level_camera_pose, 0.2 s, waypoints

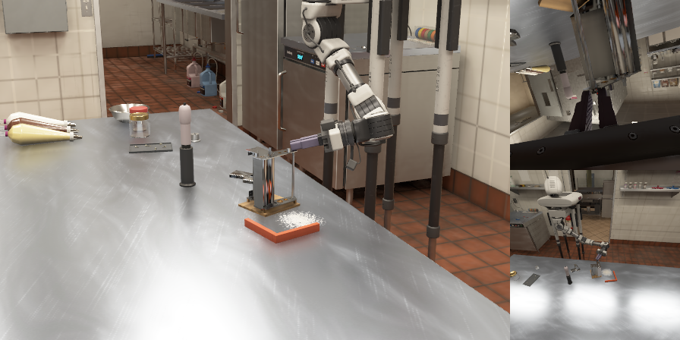R 103 482 1749, -97 23 6, -6 0 -100, 10. Base. Camera 648, 0 30 95, 100 1 0
R526621687403523506494500400010 B500500500

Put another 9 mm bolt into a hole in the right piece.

R526620687
